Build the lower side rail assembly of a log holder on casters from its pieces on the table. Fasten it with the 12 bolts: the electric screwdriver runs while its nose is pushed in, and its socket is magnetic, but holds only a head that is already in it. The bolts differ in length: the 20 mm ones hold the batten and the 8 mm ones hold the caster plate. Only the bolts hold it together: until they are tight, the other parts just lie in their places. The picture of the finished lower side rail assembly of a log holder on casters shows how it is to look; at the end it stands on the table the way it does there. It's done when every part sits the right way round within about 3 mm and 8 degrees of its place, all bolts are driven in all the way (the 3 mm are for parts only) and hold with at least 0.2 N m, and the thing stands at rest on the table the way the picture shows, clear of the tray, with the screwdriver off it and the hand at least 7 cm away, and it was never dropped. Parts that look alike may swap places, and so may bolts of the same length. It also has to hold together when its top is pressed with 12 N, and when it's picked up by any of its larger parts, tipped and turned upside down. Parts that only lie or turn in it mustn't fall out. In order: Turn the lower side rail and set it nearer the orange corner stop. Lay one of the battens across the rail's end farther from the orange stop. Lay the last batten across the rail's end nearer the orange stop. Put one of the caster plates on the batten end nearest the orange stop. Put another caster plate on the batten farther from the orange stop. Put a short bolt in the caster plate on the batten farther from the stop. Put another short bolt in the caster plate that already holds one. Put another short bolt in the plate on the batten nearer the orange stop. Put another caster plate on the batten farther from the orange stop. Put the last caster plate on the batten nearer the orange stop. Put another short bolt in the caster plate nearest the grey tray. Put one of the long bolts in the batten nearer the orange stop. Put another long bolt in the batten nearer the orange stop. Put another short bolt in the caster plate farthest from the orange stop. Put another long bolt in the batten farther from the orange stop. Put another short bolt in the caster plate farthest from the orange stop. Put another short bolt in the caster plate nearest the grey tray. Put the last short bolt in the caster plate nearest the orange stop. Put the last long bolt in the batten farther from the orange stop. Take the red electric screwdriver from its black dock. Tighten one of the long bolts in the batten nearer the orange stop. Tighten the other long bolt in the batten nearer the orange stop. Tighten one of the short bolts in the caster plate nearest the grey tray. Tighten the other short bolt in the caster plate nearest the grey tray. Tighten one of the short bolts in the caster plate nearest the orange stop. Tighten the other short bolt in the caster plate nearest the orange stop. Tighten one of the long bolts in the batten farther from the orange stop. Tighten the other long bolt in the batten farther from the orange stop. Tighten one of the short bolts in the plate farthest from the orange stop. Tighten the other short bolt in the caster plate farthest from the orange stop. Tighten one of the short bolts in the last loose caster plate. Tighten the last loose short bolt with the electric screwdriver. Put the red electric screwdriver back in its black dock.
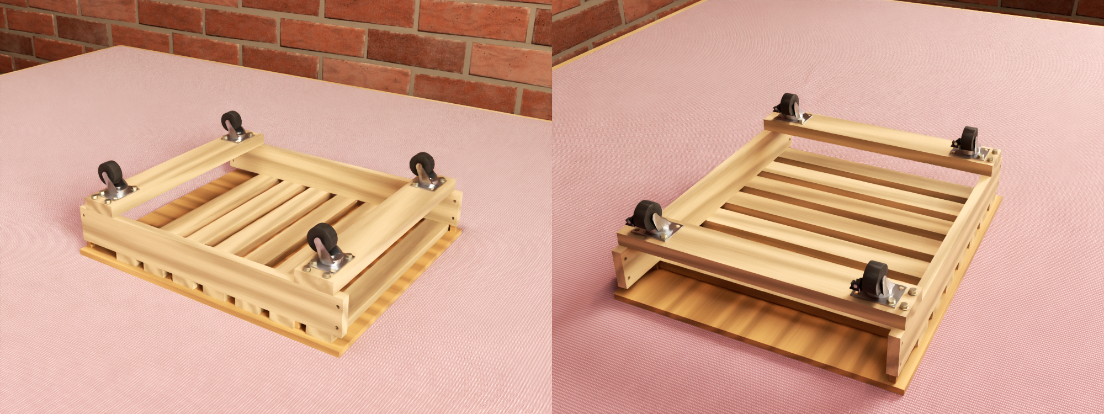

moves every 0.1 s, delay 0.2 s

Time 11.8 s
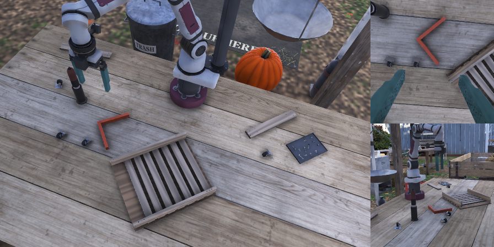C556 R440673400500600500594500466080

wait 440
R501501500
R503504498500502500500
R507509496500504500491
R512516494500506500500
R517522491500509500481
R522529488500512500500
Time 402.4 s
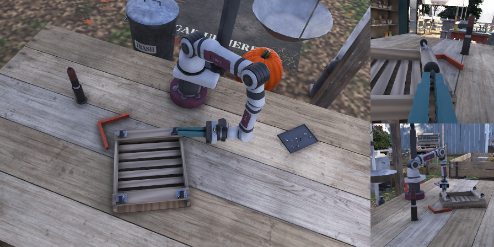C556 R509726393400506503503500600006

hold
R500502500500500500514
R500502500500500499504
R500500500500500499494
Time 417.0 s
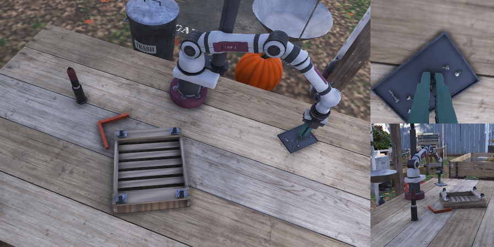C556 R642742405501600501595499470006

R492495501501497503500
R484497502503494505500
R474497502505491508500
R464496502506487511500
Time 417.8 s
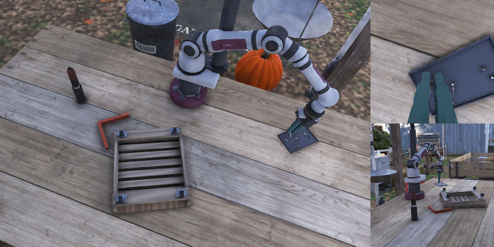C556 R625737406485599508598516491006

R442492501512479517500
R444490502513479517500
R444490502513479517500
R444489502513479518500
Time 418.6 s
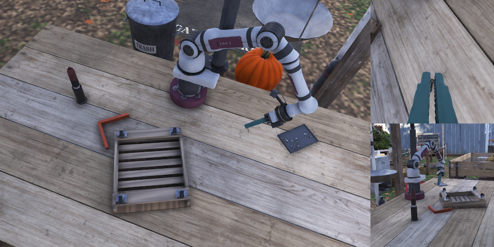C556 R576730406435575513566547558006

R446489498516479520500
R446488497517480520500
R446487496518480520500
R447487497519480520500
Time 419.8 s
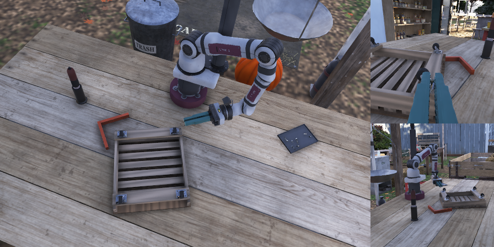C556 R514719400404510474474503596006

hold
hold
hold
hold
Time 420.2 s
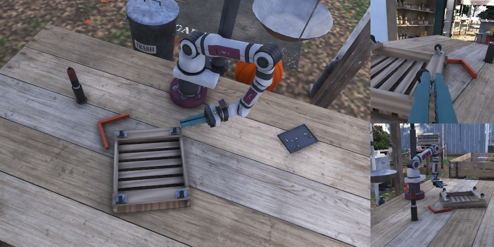C556 R511720398404509472472500596006

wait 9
R500501500
R500502500
R500503500
R500503500
R500503500
R499503499
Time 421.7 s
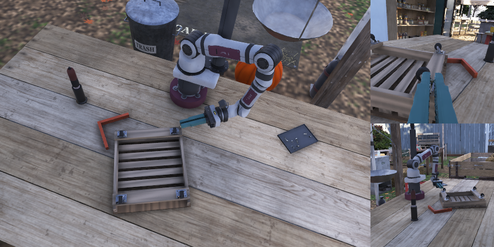C556 R511721398404509472472500596006

R499502499
R499502500
R500503500
hold
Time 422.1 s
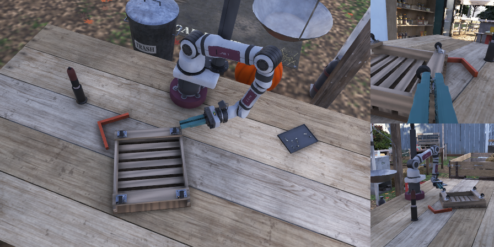C556 R511722398404509472472500596006

hold
hold
hold
hold
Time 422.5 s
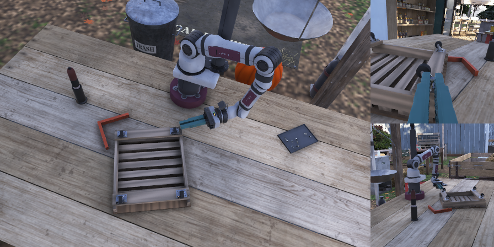C556 R511723398404509472472500596006

hold
R500500500500500500504
R500502500
R500504500
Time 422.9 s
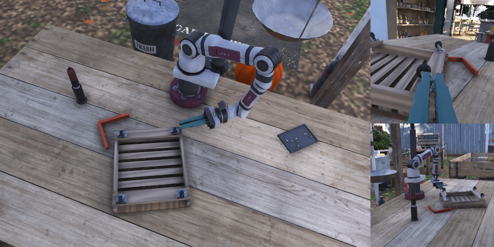C556 R511723398404509472472500596006

R500505500
R500505500
hold
R500501501500500500514
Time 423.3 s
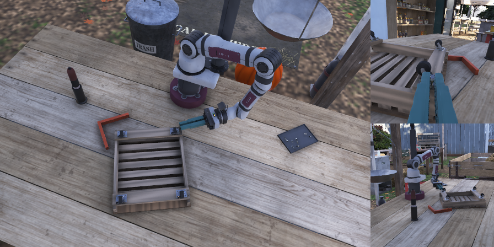C556 R511725398404509472472500596006

R500501501500500500504
R500500500
hold
R500500500
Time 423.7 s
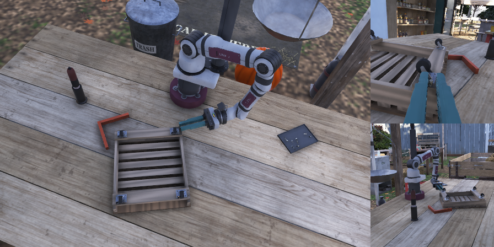C556 R511725398404509472472500596010

hold
hold
hold
hold
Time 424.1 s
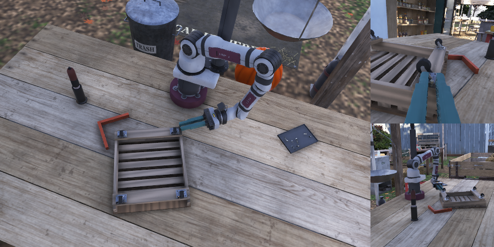C556 R511725398404509472472500596010

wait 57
R502499500
R505497501
R508495502
R514493502498502498500
R521492502496504495500
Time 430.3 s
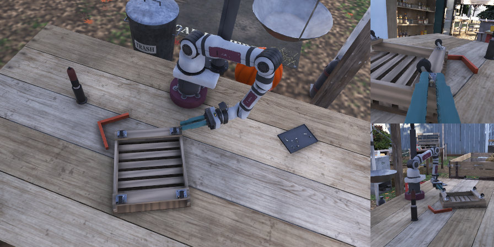C556 R512724399404509472472500596010

R529494503493507492500
R536498503490509488500
R543503503488512484500
R548508502486516481500
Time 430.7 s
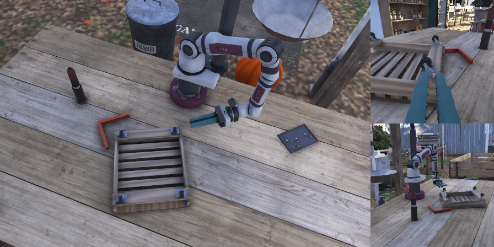C556 R523722400404517479480510597010

R552510501484518479500
R553511501484518479500
R554512501485518479500
R555511499486518478500
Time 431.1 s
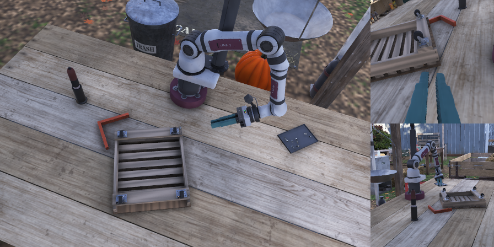C556 R545725402409542494509532594010

R555510499486518478500
R555510500487518479504
R556509499488518480500
R556508499488519480500
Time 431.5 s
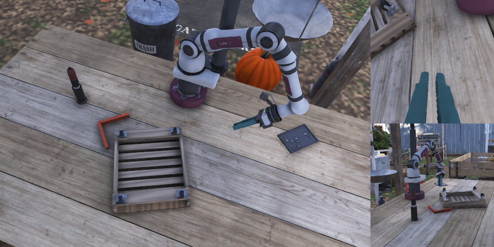C556 R569729403427568505544541580010

R556507499488519480497
R557506498489519480500
R558505497490519480500
R559505496490519480500
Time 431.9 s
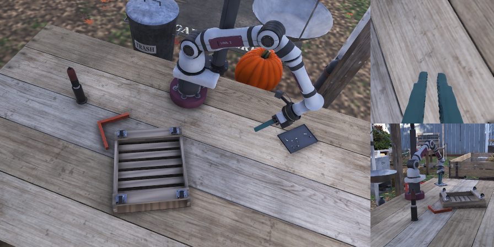C556 R593732404451587509574536556014

R558505496491518481500
R556505496492518481500
R550504495493516483500
R541502496494513485500
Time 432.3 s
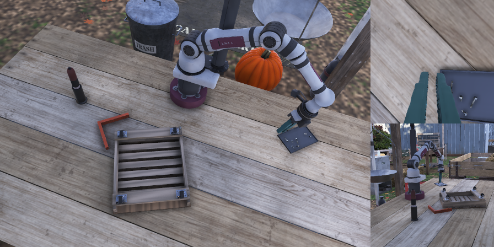C556 R618734403479598506594518529011

R530501497496510489500
R519501497497507492500
R511501498498504495500
hold
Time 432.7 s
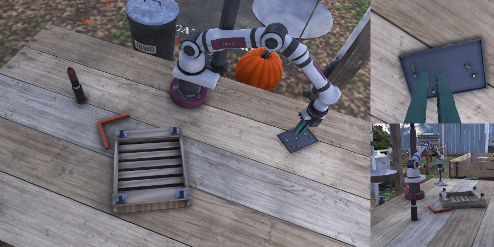C556 R634735402497600502599502511011

hold
hold
hold
hold
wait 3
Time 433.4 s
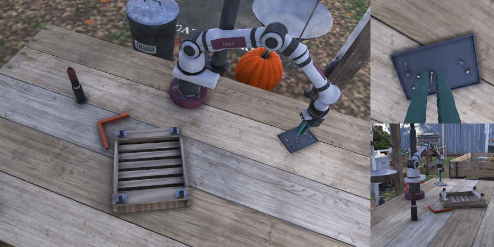C556 R636735402501600500600499509011

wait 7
R500502499
R500505499
R500510499
R500515499500499500500
R500517500
R500514501
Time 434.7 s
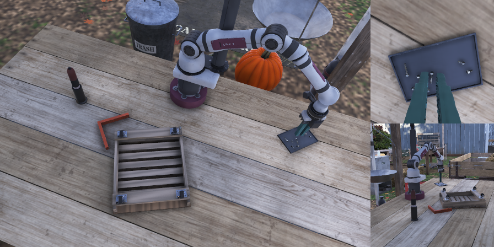C556 R636737402501600500600499509011

R500511501
R500506500
hold
R500501500
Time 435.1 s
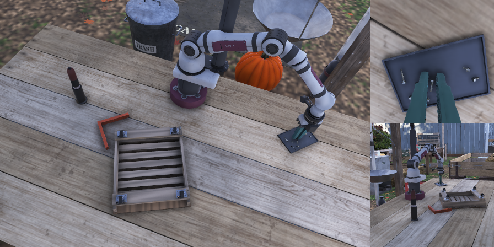C556 R636744402500600501600500510011

hold
hold
hold
R500500500500500500489
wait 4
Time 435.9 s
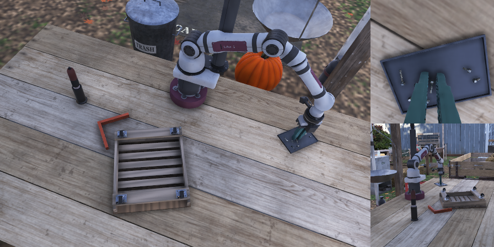C556 R636744402501600500600499510011

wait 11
R500498500
R500496500
R500494500
R500492500
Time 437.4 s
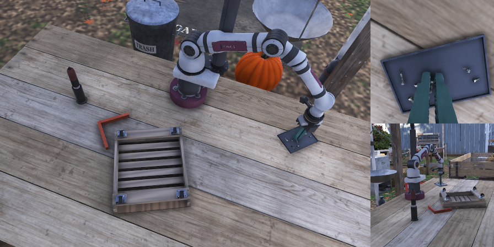C556 R636744402501600500600499510006

R500491500
R500492499
R495495499499498501500
R489496499498497503500
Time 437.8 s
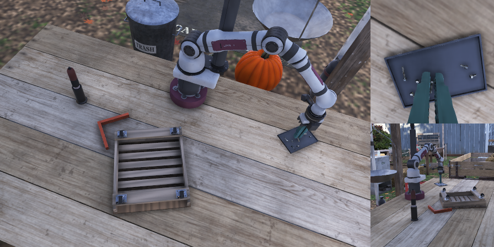C556 R636740402501600500600499510006

R480496497497495507500
R471495496495493510500
R460493495494491513500
R451492494494489517500
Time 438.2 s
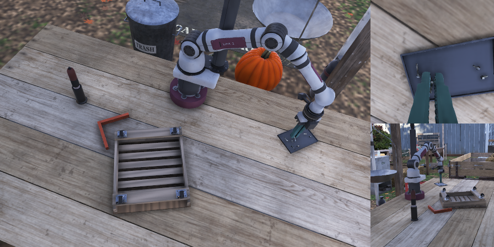C556 R629739400495600496599506516006

R446491495495487520500
R444491496496487521500
R443491496498488522500
R443490496500489524500
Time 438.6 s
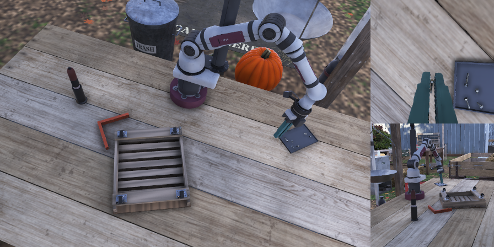C556 R608735398474595485590530531006

R444489496504490525500
R445489496507491525500
R444490497510492524500
R444490498512493524500
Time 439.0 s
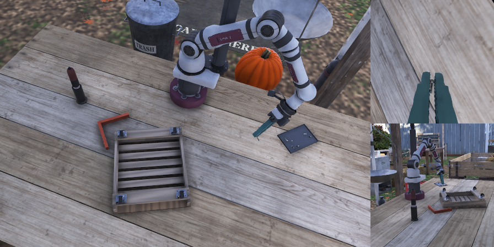C556 R584731395447582480569556546006

R445489499516495524500
R446487500520497524500
R446487500523499522500
R446488499525501520500
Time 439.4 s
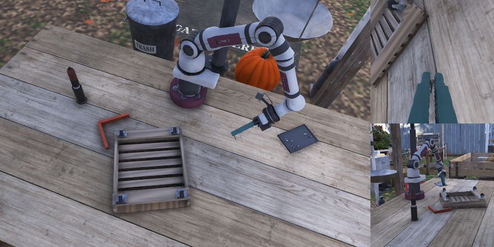C556 R560726393423563489543564564006

R449490500527503518500
R453491501529505516500
R456492502530507513500
R458492502529508510500
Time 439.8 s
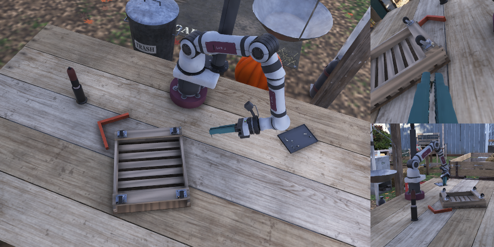C556 R537721392409539511529545584006

R462494503526508507500
R467497504522507505500
R474501504516505503500
R481504503511504502500
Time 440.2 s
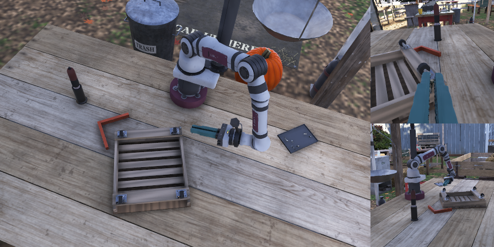C556 R520718393407517533536513592006

R487505502506502501500
R492504502
R497503501
hold
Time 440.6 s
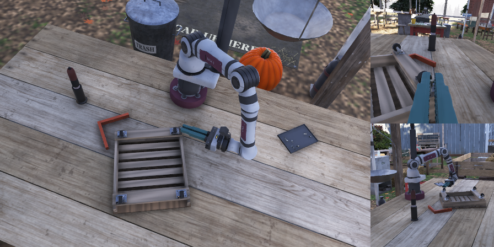C556 R512720394409509540540501592006

R500500500
hold
hold
hold
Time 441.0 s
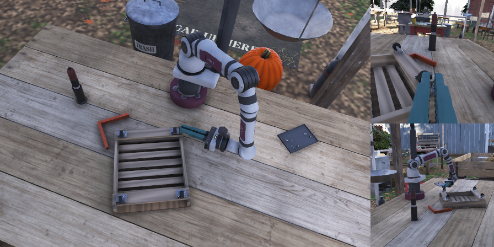C556 R512720394409509540540501592006

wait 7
R500501500
R500502500
R500503500
R500504500
R500504500
R499503501
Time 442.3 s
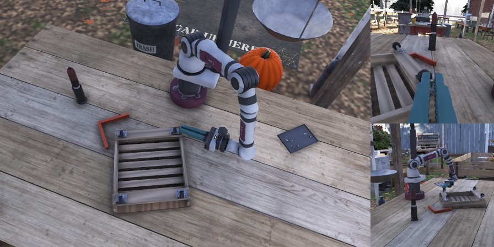C556 R512721394409509540540502592006

R498502501
hold
R499503500
R499503500500500499500
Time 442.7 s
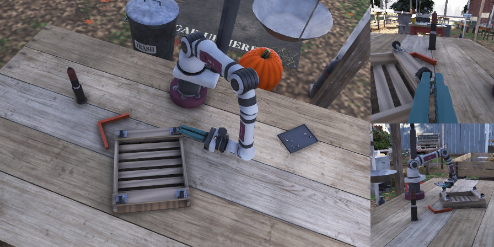C556 R512722394409509540540502592006

hold
hold
R500502500
hold
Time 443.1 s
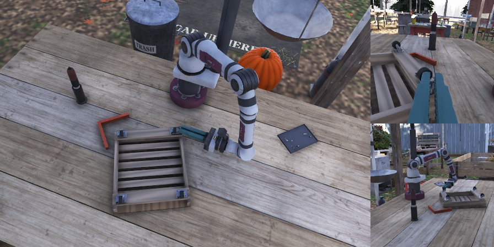C556 R511723394409509540540501592006

hold
R500500500500500500504
R500502500
R500504500
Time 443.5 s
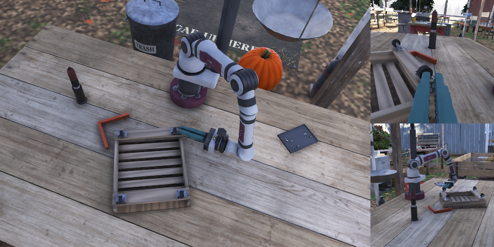C556 R511723394409510540540501592006

R499505500
R499505500
R500503499
R500501499500500500515
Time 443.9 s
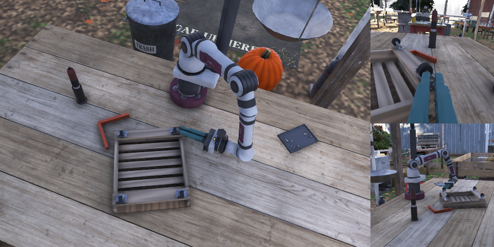C556 R511725394409509540540501592006

R500500500500500500504
R500500500500500500494
hold
R500500500500500500497
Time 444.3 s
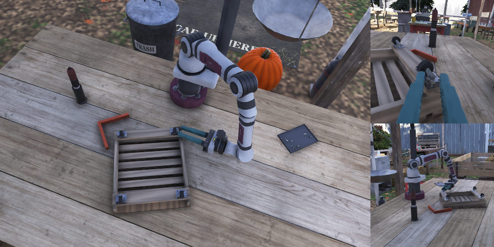C556 R511725394409509540540501592021

hold
hold
hold
hold
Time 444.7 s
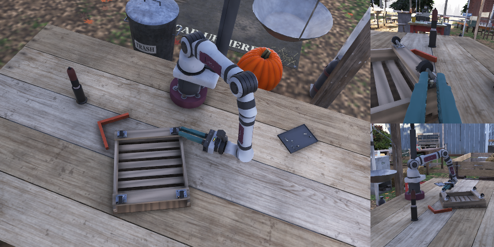C556 R511725394409509540540501592009

hold
hold
hold
hold
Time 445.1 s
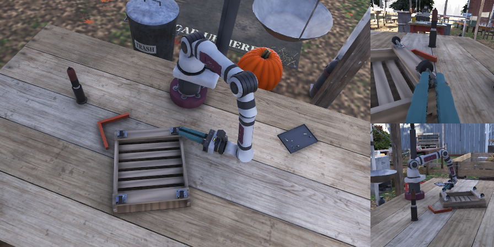C556 R511725394409509540540501592009

hold
hold
hold
hold
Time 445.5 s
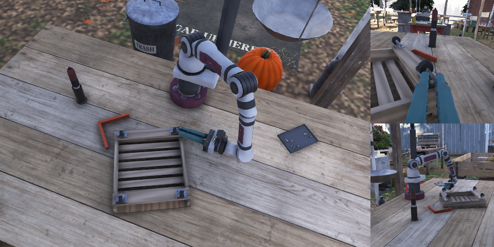C556 R511725394409509540540501592009

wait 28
R501500500
R502499500
R504498499
R506495497
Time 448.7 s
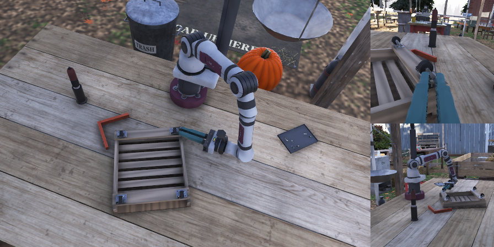C556 R512725394409509540540501592009

R509492496498500500500
R514491495494499501500
R518492495488498501500
R520494495482496501500
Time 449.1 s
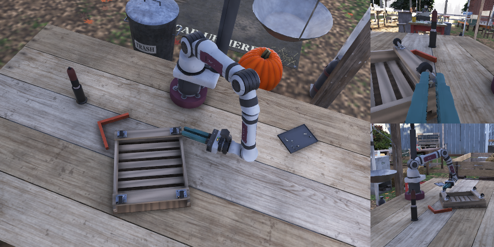C556 R515723393409511539540504592009

R522497496477496502500
R525500497472496501500
R526503497468496500500
R526505496467497498500
